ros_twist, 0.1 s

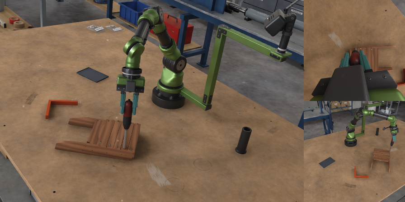R 461 262 991, 17 21 -96, 79 -61 0, 31. Camera 1159 1131 1696, -59 -63 -51, -77 62 11

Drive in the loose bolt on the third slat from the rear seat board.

twist: {linear: {x: 0.000, y: 0.000, z: 0.000}, angular: {x: 0.00, y: 0.00, z: 0.00}}
gripper: {position: 0.000}
